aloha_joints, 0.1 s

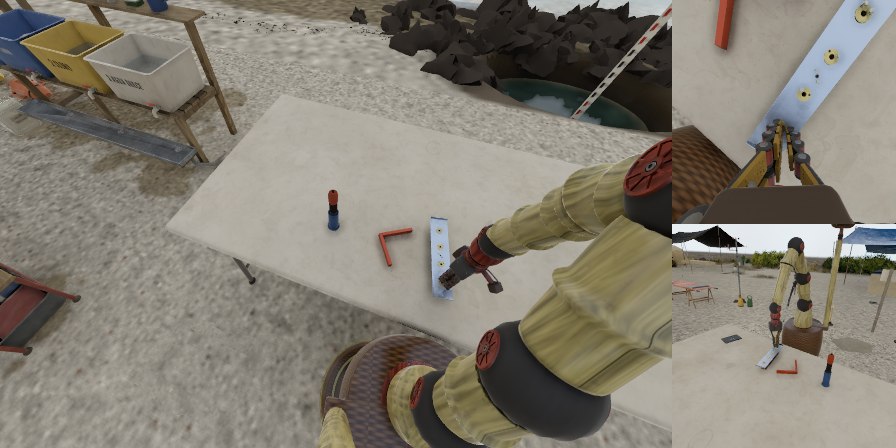R joints 19 15 5 139 7 21 -63, 374 -109 72, 1 4 -100, 61 -80 -2, 6. Torso joints 140. Base. Camera 44 201 858, 52 8 -85, 16 -99 0
[0.340, 0.261, 0.092, 2.430, 0.115, 0.362, -1.104, 0.04, 0.140, 0.000, 0.000, 0.000]

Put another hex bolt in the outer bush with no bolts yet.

[0.400, 0.233, 0.111, 2.448, 0.339, 0.337, -1.376, 0.00, 0.135, 0.000, 0.000, 0.000]
